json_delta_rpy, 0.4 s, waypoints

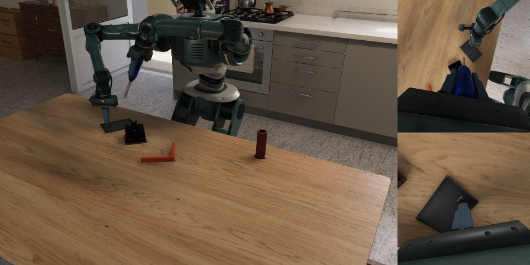R 405 -262 790, 0 0 -100, 45 -89 0, 0. L 427 -35 1080, 0 -47 -88, -99 -15 8, 35. Base. Camera 1499 1044 1551, -73 -52 -45, -58 82 0

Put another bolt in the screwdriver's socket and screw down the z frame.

{"right": {"position": {"x": 1.2, "y": 1.9, "z": -7.1}, "rotation": {"roll": 0.1, "pitch": -0.1, "yaw": -2.1}}, "left": {"position": {"x": -0.2, "y": 0.2, "z": 1.0}, "grip": 0.00}, "base": {"forward": 0.0, "left": 0.1, "turn_left": 0.0}}
